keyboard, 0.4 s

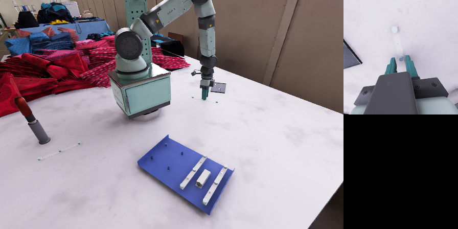R 193 525 930, 0 100 0, -43 0 -90, 27. Camera 553, -2 58 82, 100 3 0

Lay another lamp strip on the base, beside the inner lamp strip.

> f7
